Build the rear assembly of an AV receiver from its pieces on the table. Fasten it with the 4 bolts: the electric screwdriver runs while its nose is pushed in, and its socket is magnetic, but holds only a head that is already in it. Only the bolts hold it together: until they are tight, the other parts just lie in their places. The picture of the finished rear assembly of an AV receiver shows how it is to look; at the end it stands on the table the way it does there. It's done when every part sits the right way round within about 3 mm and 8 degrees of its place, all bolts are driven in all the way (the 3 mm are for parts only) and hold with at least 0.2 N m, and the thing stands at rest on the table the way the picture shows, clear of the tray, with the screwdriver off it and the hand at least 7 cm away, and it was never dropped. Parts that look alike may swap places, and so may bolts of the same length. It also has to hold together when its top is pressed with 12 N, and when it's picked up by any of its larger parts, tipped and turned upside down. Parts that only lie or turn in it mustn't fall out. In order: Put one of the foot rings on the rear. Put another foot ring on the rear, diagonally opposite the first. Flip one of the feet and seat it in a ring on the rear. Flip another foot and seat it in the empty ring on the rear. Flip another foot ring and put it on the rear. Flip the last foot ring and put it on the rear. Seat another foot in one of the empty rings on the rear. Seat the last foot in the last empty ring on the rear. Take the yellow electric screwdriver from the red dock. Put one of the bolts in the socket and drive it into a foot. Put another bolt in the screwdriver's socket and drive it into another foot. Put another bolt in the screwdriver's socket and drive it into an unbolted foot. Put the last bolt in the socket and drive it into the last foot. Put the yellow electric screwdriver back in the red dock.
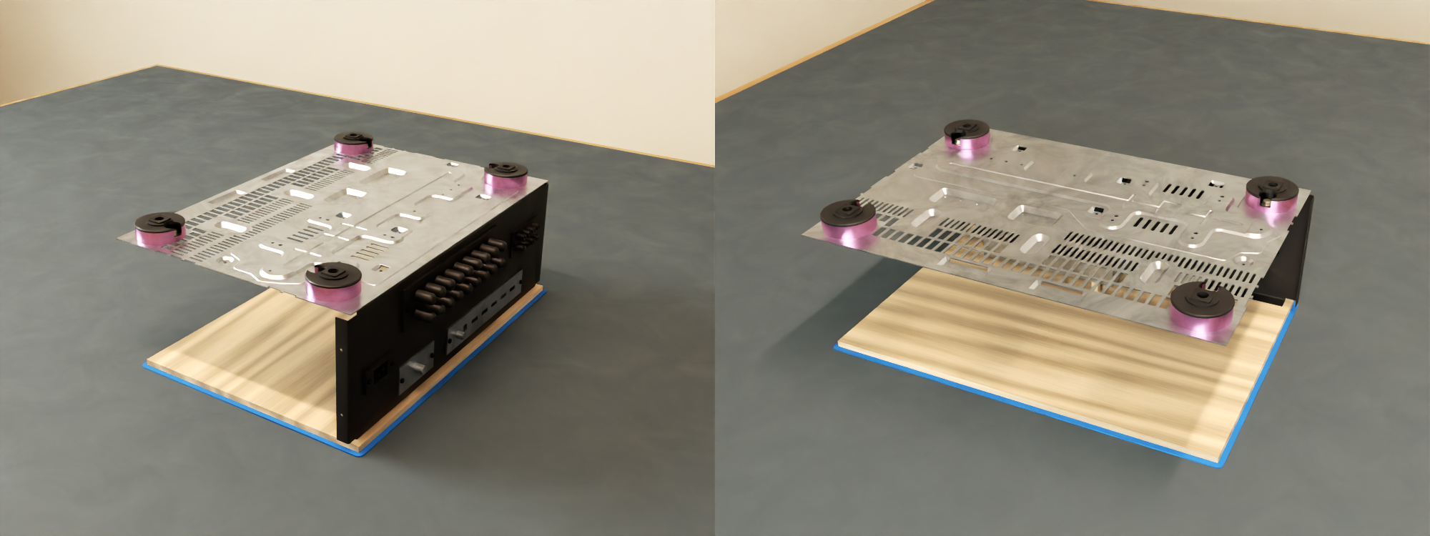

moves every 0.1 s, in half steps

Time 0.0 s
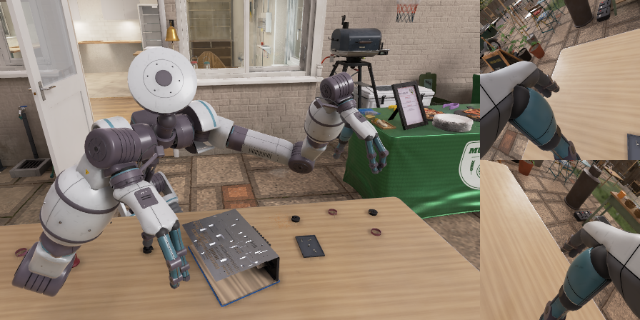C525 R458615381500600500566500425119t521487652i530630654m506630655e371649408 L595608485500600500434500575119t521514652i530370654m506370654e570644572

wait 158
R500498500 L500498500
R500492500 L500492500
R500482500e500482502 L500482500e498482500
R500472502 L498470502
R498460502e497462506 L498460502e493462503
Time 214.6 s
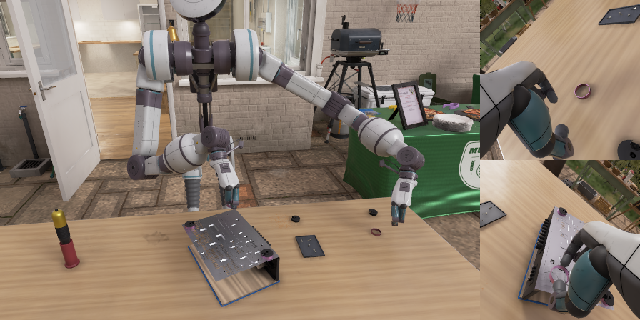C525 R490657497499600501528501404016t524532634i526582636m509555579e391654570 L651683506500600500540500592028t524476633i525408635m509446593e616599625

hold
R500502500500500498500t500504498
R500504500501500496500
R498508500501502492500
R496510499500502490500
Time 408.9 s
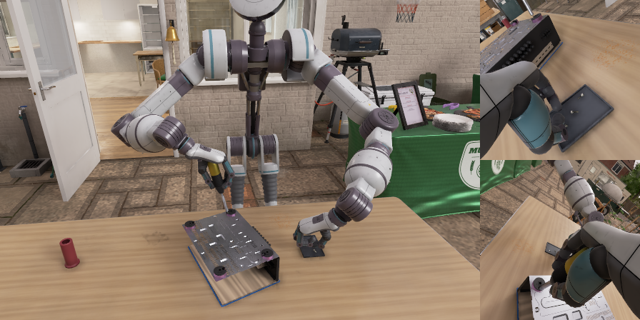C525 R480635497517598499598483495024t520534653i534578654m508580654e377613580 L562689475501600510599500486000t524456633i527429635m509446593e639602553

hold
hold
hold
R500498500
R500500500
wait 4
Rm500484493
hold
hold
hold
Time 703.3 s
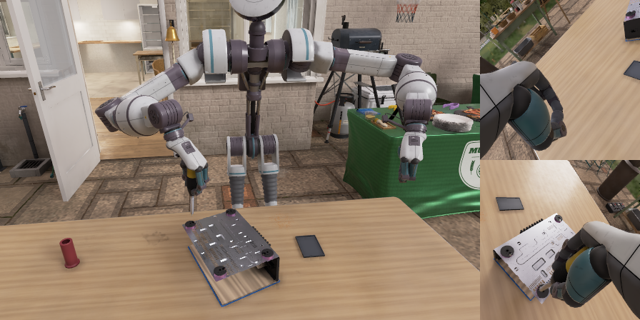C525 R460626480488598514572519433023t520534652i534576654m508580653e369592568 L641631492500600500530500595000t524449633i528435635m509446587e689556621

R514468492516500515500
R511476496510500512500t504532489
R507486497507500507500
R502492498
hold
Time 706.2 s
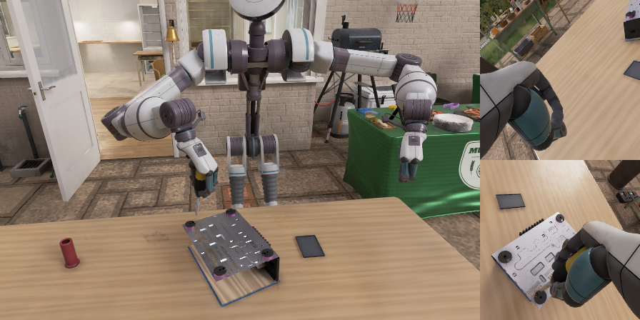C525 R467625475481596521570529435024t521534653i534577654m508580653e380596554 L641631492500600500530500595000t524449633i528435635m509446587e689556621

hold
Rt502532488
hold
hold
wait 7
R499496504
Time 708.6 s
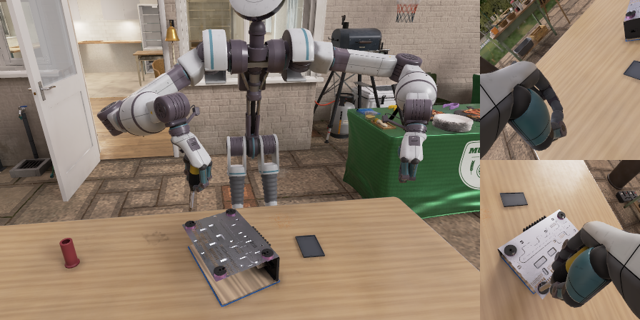C525 R462622479481596521570529435024t521534652i534577654m508580654e374593559 L641631492500600500530500595000t524449633i528435635m509446587e690556621

hold
hold
hold
hold
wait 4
R503504496
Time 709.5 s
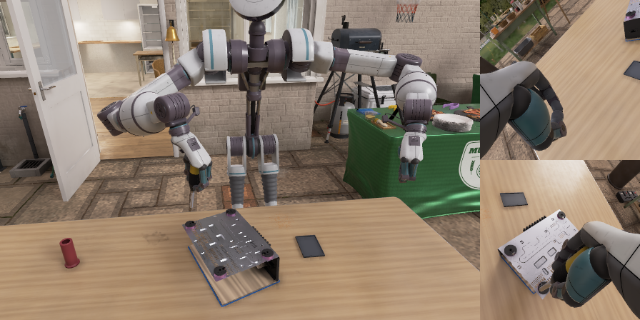C525 R462622479481596521570529435024t521534652i534577654m508580654e374593559 L641631492500600500530500595000t524449633i528435635m509446587e689556621

R506514491i498489496
R511528484
R514538478
R511538482
R506532491
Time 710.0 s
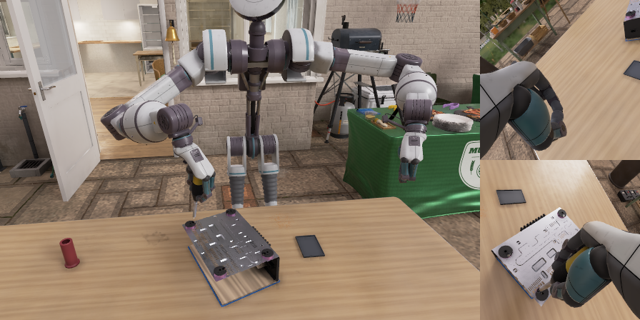C525 R464631475481596522570529435023t521534652i534576654m508580653e378597557 L641631492500600500530500595000t524449633i528435635m509446587e689556621

R498522500
R497516504
R497510504
R500508502
hold
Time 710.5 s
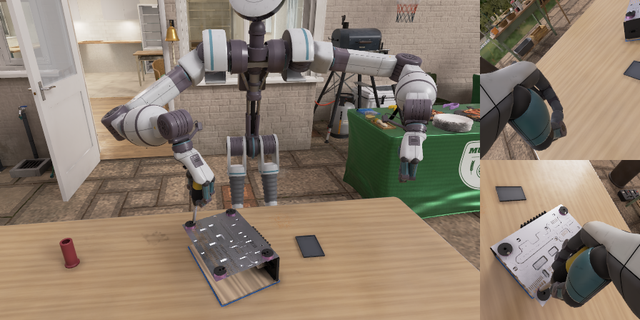C525 R464635476481596521570529435023t521534652i534576654m508580653e378598559 L641631492500600500530500595000t524449633i528435635m509446587e689556621

R500500500
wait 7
R500498500
R500500500
hold
hold
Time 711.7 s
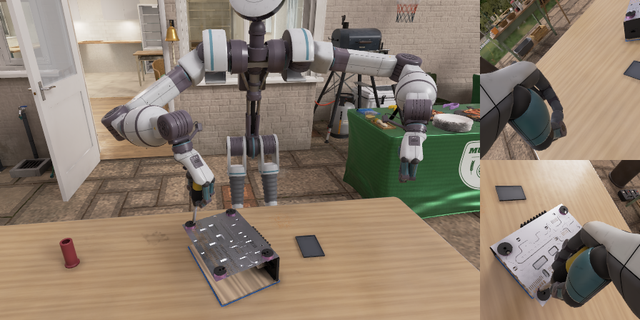C525 R464635476481596521570529435023t521534652i534576654m508580653e378598559 L641631492500600500530500595000t524449633i528435635m509446587e689556621

hold
R500498500
hold
hold
R500500500
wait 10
R500500502
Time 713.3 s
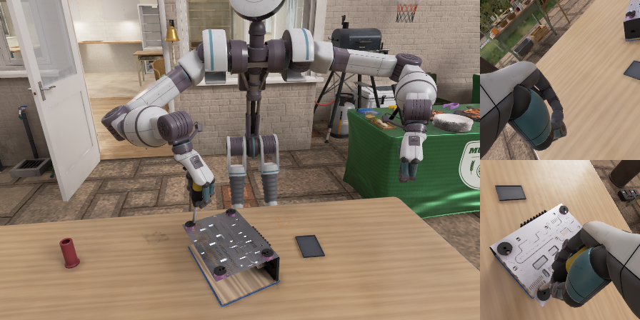C525 R464636475481596521570529435023t521534652i534576654m508580653e378598559 L641631492500600500530500595000t524449633i528435635m509446587e689556621

hold
hold
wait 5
R502498500
hold
hold
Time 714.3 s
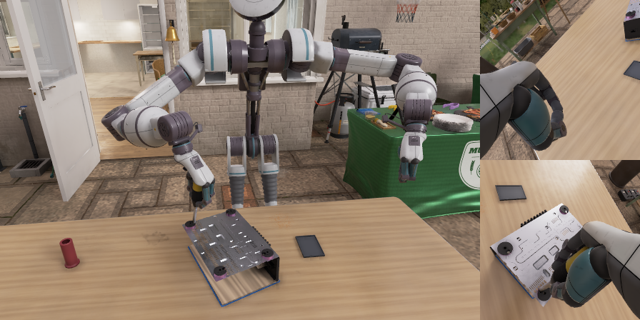C525 R464636476481596521570529435023t521534652i534576654m508580653e378598559 L641631492500600500530500595000t524449633i528435635m509446587e689556621

R500498500t503532489
R500500500
hold
R500500500
hold
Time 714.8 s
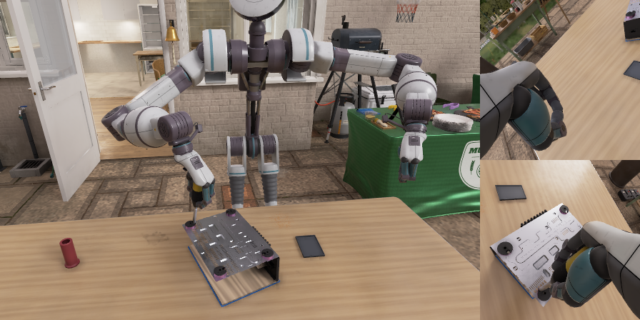C525 R464636476481596521570529435023t521534653i534576654m508580653e378598559 L641631492500600500530500595000t524449633i528435635m509446587e689556621

hold
hold
hold
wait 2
Re504508503
hold
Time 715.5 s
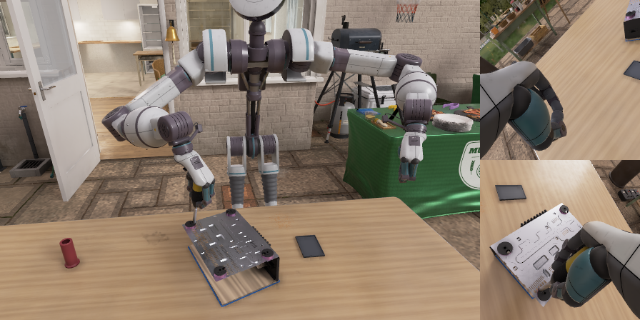C525 R464636476481596521570529435023t521534653i534576654m509580653e378599559 L641631492500600500530500595000t524449633i528435635m509446587e689556621

hold
hold
R500500498
R502498498
R502498498
R502498498
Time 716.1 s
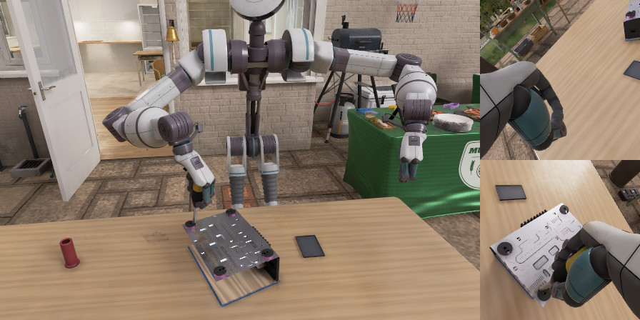C525 R464636476481596521570529435023t521534653i534576654m509580653e378599559 L641631492500600500530500595000t524449633i528435635m509446587e689556621

hold
R502498498
hold
R497498504494500497500
R488496510490500490500
R480496519484500485500
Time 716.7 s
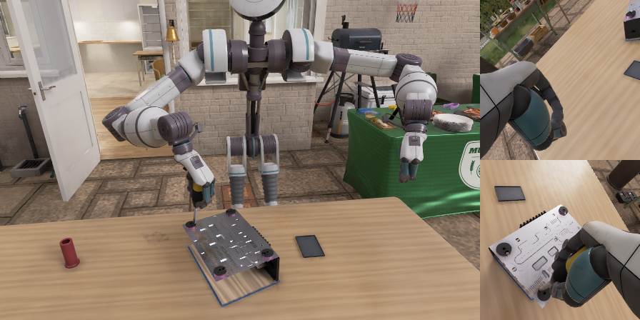C525 R464636476483597518571525434023t521534653i534576654m509580653e377599562 L641631492500600500530500595000t524449633i528435635m509446587e689555621

R475498524483500483500
R477498524483500483500
R477500524483500483500
R485500518486500487500
R492498509
